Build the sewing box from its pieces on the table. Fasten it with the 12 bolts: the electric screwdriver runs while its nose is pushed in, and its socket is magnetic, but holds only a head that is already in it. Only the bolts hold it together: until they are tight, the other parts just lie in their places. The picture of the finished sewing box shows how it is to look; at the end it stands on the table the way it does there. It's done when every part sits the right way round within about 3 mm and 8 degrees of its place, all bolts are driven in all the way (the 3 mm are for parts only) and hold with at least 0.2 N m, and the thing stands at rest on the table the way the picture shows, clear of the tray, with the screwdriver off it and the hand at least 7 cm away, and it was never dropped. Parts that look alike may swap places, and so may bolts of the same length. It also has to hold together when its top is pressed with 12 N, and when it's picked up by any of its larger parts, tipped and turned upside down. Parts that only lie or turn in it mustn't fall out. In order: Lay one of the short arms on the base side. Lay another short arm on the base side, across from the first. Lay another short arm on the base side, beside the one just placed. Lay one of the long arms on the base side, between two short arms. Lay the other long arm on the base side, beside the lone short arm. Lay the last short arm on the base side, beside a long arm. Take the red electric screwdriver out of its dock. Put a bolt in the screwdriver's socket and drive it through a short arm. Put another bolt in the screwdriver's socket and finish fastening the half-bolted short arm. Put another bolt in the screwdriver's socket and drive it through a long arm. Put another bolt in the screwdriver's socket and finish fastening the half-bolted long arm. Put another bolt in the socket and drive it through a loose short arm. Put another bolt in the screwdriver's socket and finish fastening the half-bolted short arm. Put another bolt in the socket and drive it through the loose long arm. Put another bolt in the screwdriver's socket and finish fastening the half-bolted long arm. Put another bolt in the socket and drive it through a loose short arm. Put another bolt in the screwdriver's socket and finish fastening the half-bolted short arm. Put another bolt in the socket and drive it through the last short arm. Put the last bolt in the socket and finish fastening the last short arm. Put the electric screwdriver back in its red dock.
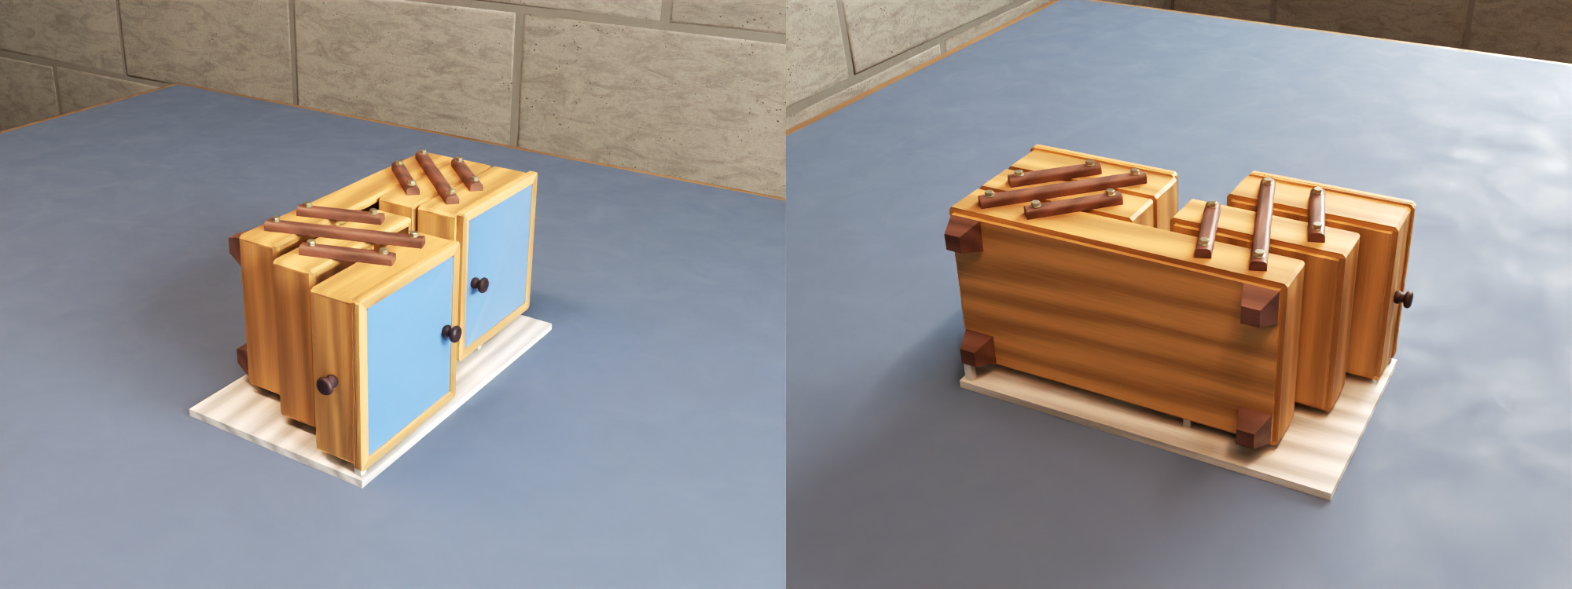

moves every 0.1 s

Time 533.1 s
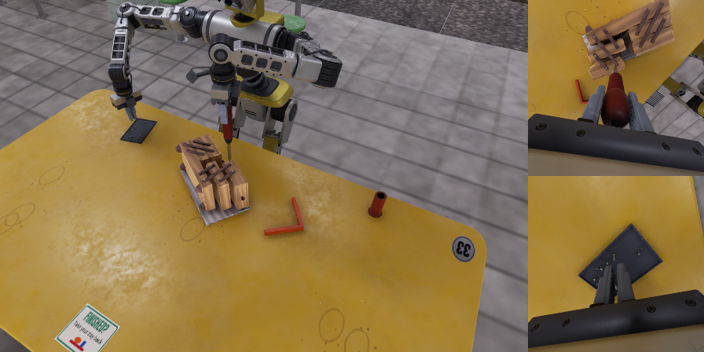C547 R362740558500600500571500570006e363660626 L472669467498600499514501599035e542634476

hold
hold
hold
hold
hold
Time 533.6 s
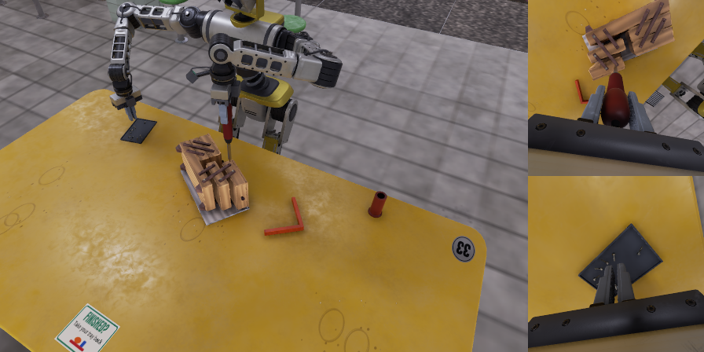C547 R362740558500600500571500570006e363660626 L472669467498600499514501599035e542634476

hold
hold
hold
hold
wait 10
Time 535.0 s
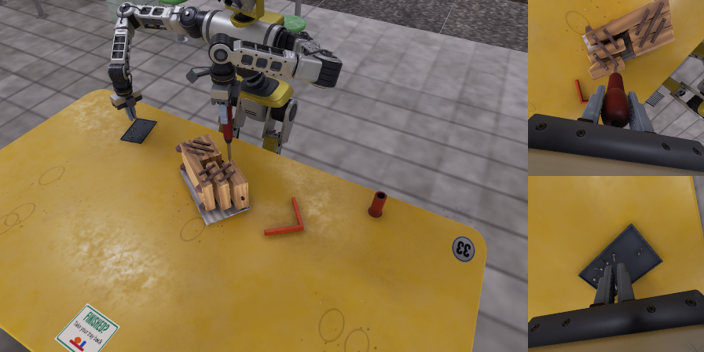C547 R362740558500600500571500570006e363660626 L472669467498600499514501599035e542634476

hold
hold
hold
hold
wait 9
